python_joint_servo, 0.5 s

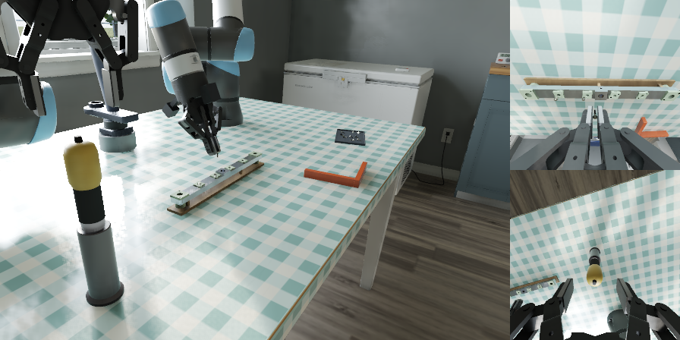R joints -14 -8 108 100 90 1, 508 -393 277, -1 0 -100, -26 -97 0, 63. L joints 49 16 119 149 108 49, 378 -32 99, 39 3 -92, -5 100 1, 6. Camera 843 -586 342, -49 78 -39, 84 54 3
right.servo_j([-0.241, -0.135, 1.878, 1.737, 1.573, 0.024])
right.gripper.move(0.063)
left.servo_j([0.851, 0.278, 2.073, 2.601, 1.888, 0.863])
left.gripper.move(0.006)

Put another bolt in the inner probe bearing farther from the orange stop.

right.servo_j([-0.241, -0.135, 1.878, 1.736, 1.572, 0.024])
left.servo_j([0.868, 0.349, 2.082, 2.683, 1.904, 0.852])
left.gripper.move(0.000)
